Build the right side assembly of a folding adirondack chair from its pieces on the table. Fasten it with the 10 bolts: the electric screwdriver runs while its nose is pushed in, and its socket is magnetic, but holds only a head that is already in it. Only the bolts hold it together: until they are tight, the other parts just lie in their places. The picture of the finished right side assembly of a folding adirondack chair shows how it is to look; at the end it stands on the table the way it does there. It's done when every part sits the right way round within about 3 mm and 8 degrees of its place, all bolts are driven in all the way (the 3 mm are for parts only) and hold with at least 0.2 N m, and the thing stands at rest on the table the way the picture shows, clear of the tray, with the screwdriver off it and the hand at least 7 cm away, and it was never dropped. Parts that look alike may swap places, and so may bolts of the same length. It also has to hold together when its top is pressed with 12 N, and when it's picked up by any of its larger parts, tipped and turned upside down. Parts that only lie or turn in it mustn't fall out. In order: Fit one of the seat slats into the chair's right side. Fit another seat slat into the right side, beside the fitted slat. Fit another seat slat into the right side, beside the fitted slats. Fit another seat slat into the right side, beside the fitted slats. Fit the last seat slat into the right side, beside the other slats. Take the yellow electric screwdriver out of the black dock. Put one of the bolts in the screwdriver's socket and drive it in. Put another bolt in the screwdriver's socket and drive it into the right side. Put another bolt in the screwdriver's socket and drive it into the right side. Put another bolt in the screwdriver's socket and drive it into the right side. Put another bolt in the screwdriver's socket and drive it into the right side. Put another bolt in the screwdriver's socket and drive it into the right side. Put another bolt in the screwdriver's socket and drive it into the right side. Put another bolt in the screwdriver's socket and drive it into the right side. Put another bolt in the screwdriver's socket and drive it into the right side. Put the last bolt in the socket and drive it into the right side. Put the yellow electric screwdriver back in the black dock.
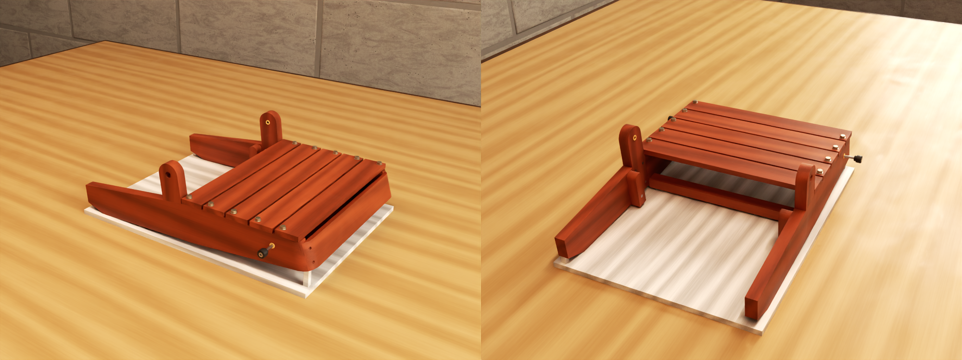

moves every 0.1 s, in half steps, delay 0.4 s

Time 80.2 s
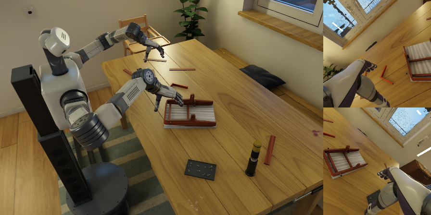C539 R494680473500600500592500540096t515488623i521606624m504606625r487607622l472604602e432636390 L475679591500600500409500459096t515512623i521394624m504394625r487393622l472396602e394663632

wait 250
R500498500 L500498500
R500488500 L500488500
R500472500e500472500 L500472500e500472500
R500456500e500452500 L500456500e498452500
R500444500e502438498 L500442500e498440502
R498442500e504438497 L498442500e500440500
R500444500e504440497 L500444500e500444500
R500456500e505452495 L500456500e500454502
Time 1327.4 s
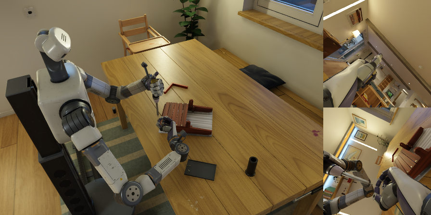C539 R479714486416474547546510588000t518538606i519557607m506542569r490540560l479539556e450719384 L473657476460477411411533532000t569407580i522451586m505458581r489459578l471456574e408720557

Rm500500501
hold
R502502500
R506504497
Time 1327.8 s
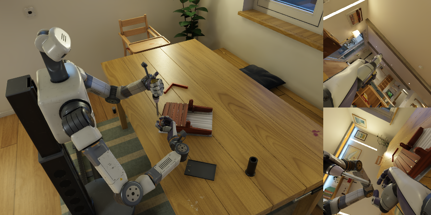C539 R479714486416474547546510588007t518531606i518563607m506544574r490540566l479539559e450719384 L473657476460477411411533532000t569407580i522451586m505458581r489459578l471456574e408720557

R513508494
R520510488
R527512489497500496500
R529514493493502493500
R527516504488504488500 L501502508
R521514515483506485500 L505506517502498500500
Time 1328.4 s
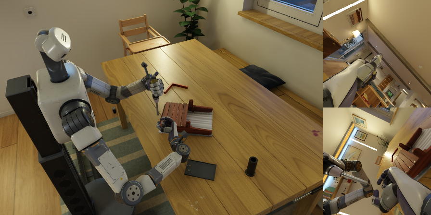C539 R480715485416474547546510588007t518531606i518563607m506543574r490540566l479539559e451719385 L473657476460477411411533532000t569407580i522451586m505458581r489459578l471456574e408720557

R515512526478508479500 L512514536502496500500
R512510534473508474500 L518520556500494500500
R510510537471508472500 L525526577500492500500
R511510539471510472500 L530532594500490500500
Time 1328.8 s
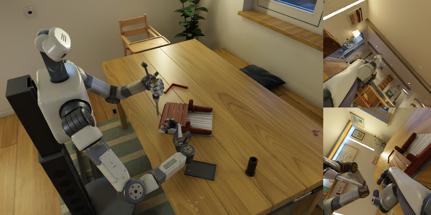C539 R486718485415481550548513587007t518531606i518563607m506543574r490540566l479539559e453718386 L473657476460477411411533532000t569407580i522451586m505458581r489459578l471456574e408720557

R509512539471510472500e534466494 L534532604502490500500
R507510541471508472500 L532532602502490498500
R509510539471508472500 L533530600502490498500
R509510541471510472500 L535532602500488500500m500500495
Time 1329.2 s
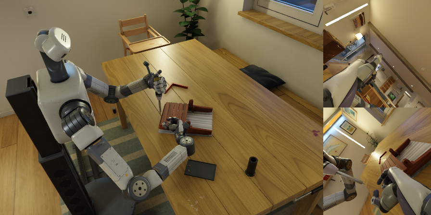C539 R488721492417505555555519581007t518531606i518563607m506543574r490540566l479539559e458714385 L477662488464477409409533527000t569407580i522451586m505458581r489459578l471456574e405721560

R509510541471510472500 L538532603500488500500e498486523
R509508541473510472500 L537534601500490498500
R507508541473510472500 L537534599502490498500
R507510539471508472500 L537534599502490500500
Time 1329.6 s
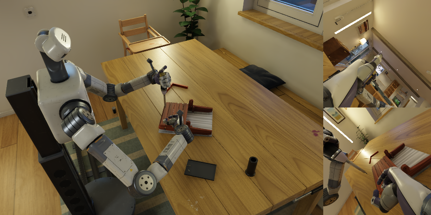C539 R490725500424531556564523574007t518531606i518563607m506543574r490540566l479539559e465708386 L484669509471477407408533521000t569407580i522451586m505458581r489459578l471456574e401721564

R507512539471508470500 L534534592502490500500
R507514541471510470500 L527534579502492500500
R505514542471510472500 L518536558502494500500
R505512540471510472500 L513534540502496500500
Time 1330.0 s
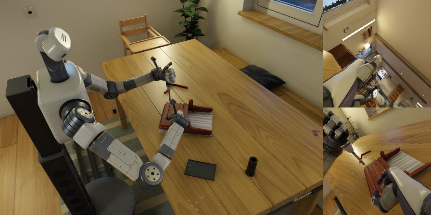C539 R493728508435555553573524565007t518531606i518563607m506543574r490540566l479539559e472702390 L492676529478477405407533513000t569407580i522451586m505458581r489459578l471456574e402718568

R505512542471508472500 L506532521m500500495
R507512543471508472500 L503526506
R507514543471508472500 L500518500
R503512544471510470500 L500512498
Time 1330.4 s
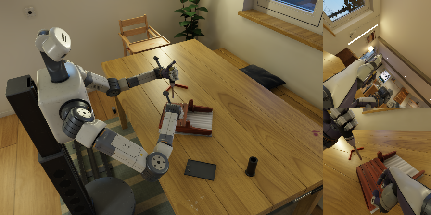C539 R494731516451576543581521555007t518531606i518563607m506543574r490540566l479539559e478699399 L497683544483477404406533509000t569407580i522451586m505458581r489459578l471456574e405715570

R503512544471510470500
R504512546471510472500e509482590 L498502498e495500505
R505516544473508472500
R505516544473508474500 L500502500502498500500
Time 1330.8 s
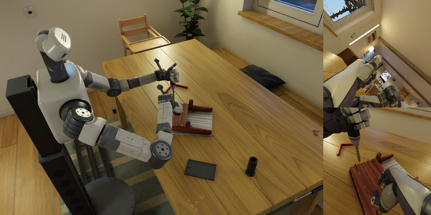C539 R497734524468590529587515547007t518531606i518563607m506543574r490540566l479539559e482697413 L498688546484477404406533508000t569407580i522451586m505458580r489459578l471456574e406714569

R504518538478506477500
R505520530481506481500
R503524516488504488500 L498498498
R501524508493502493500
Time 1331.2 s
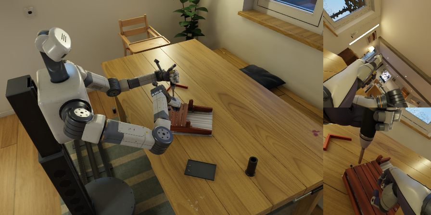C539 R498737532488599512592506539007t518531606i518563607m506543574r490540566l479539559e483694431 L498689546484477404406533508000t569407580i522451586m505458580r489459578l471456574e406714570

R500520500 L500498498500500500500
R498512500
hold
L498498500
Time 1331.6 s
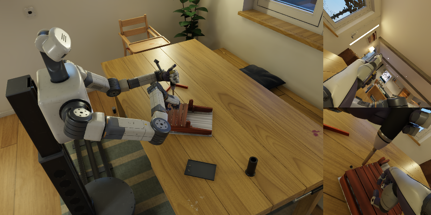C539 R500742537499600501594501535007t518531606i518563607m506543574r490540566l479539559e481693444 L498689546484477404406533508000t569407580i522451586m505458580r489459578l471456574e406715570

hold
hold
hold
hold
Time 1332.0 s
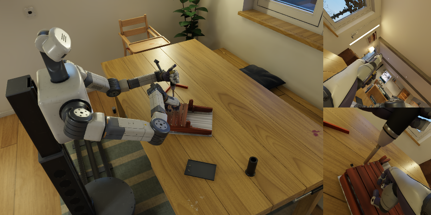C539 R499744537500600500594500535007t518531606i518563607m506543574r490540566l479539559e480694444 L498689545484477404406533507000t569407580i522451586m505458580r489459578l471456574e406715569

hold
hold
hold
hold
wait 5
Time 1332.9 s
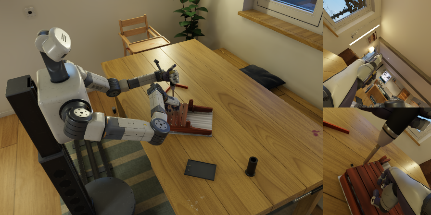C539 R499744537500600500594500535007t518531606i518563607m506543574r490540566l479539559e480694444 L498689546484477404406533507000t569407580i522451586m505458580r489459578l471456574e405715570

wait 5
L500502500
L500506500
L500508500
L500508500
L500506500
L500504498
hold
hold
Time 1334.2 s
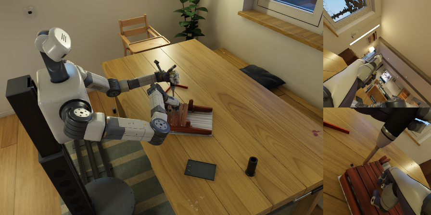C539 R499744537500600500594500535007t518531606i518563607m506543574r490540566l479539559e480694444 L498690546484477404406533507000t569407580i522451586m505458580r489459578l471456574e406715569

L498500500
hold
hold
L500498500
hold
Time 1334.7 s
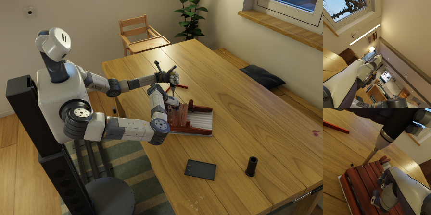C539 R499744537500600500594500535007t518531606i518563607m506543574r490540566l479539559e480694444 L498691545484477404406533507000t569407580i522451586m505458580r489459578l471456574e406715569

L502500500
L502504500
L500504500
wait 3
L500500500
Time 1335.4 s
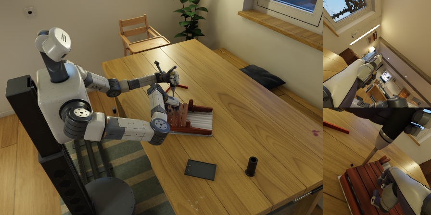C539 R499744537500600500594500535007t518531606i518563607m506543574r490540566l479539559e480694444 L498692546484477404406533507000t569407580i522451586m505458580r489459578l471456574e406715569

hold
hold
hold
hold
L498500498
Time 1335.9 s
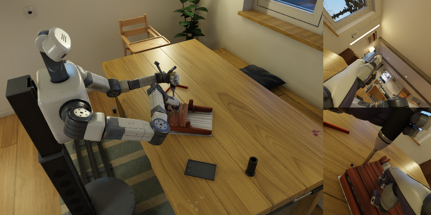C539 R499744537500600500594500535007t518531606i518563607m506543574r490540566l479539559e480694444 L498693546484477404406533507000t569407580i522451586m505458580r489459578l471456574e406715569

L498502498
hold
L500502500
L498502500
hold
L498502500
L500502500
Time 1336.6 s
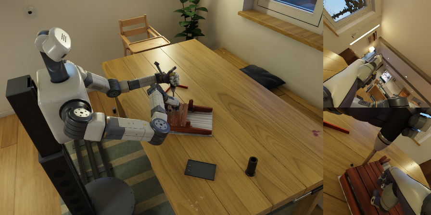C539 R499744537500600500594500535007t518531606i518563607m506543574r490540566l479539559e480694444 L498693546484477404406533507000t569407580i522451586m505458580r489459578l471456574e406715568

L500502500
L498504500
L498506500
hold
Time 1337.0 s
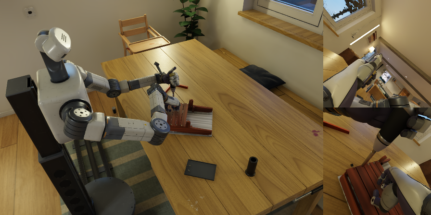C539 R499744537500600500594500535007t518531606i518563607m506543574r490540566l479539559e480694444 L498694546484477404406533507000t569407580i522451586m505458580r489459578l471456574e406715568

L500508500
hold
L502508502
L502508502
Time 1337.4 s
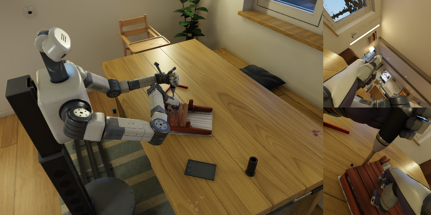C539 R499744537500600500594500535007t518531606i518563607m506543574r490540566l479539559e480694444 L498694546484477404406533508000t569407580i522451586m505458580r489459578l471456574e406715568

hold
hold
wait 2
L500508500
hold
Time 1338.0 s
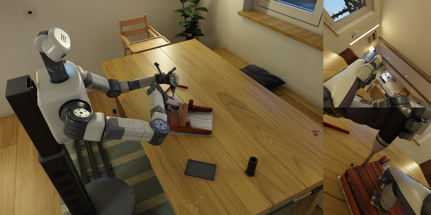C539 R499744537500600500594500535007t518531606i518563607m506543574r490540566l479539559e480694444 L498694546484477404406534508000t569407580i522451586m505458581r489459578l471456574e406715568

hold
hold
hold
L503508504
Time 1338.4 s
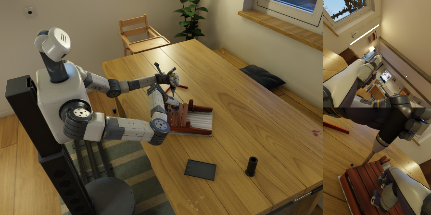C539 R499744537500600500594500535007t518531606i518563607m506543574r490540566l479539559e480694444 L498694545484477404406534508000t569407580i522451586m505458580r489459578l471456574e406715568

hold
L500506502
hold
hold
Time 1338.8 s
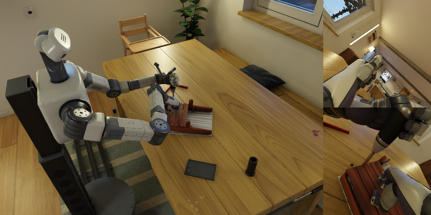C539 R499744537500600500594500535007t518531606i518563607m506543574r490540566l479539559e480694444 L497695545484478404406534508000t569407580i522451586m505458580r489459578l471456574e406715568

L502508502
hold
hold
hold
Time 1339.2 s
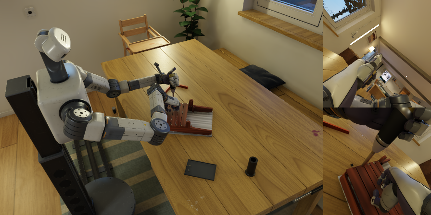C539 R499744537500600500594500535007t518531606i518563607m506543574r490540566l479539559e480694444 L497695546484478404406534508000t569407580i522451586m505458580r489459578l471455574e406715568

L500508502
hold
hold
hold
